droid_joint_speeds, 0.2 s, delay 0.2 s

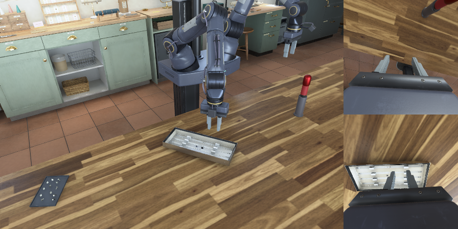R joints -17 65 -54 78 37 52 18, 557 -307 102, 0 1 -100, 81 59 1, 30. L joints -10 16 -23 106 -17 56 9, 410 310 267, -1 0 -100, 21 -98 0, 62. Torso joints 563. Base. Camera 1269 -883 742, -75 39 -53, 49 87 -6

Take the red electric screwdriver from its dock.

[-0.31, -0.67, -0.18, 0.74, -0.37, -0.16, -0.57, 0.72, 0.01, 0.54, 0.20, -0.69, 0.10, 0.21, -0.25, 0.43, 0.000, 0.000, 0.000, 0.00]
